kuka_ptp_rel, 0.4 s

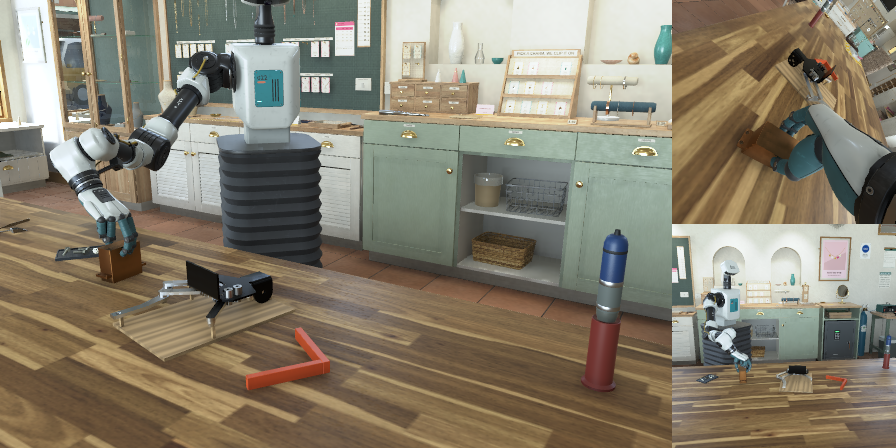R joints 44 31 63 56 -86 -57, 579 -408 69, 0 0 -100, 70 72 0, 35, tips 15 22 124, 24 72 125, 7 72 125, -10 42 56, -22 42 51. Torso joints 308. Base. Camera 1915 -212 474, -94 21 -27, 22 98 0

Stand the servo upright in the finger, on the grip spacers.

PTP_REL {A1 0.25, A2 1.10, A3 3.83, A4 0.68, A5 -2.10, A6 3.26}
GRIP(20.3)
